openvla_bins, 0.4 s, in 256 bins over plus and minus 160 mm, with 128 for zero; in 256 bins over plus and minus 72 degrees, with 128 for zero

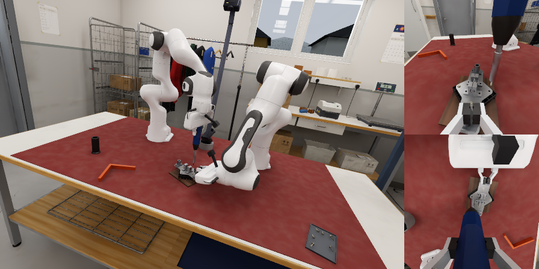R -22 -14 980, -13 93 35, -54 23 -81, 34. L -9 170 967, -84 -10 54, 55 -22 81, 3. Camera 576, 13 -93 -35

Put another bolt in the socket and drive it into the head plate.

127 138 131 128 128 128 77 128 128 128 128 128 128 21
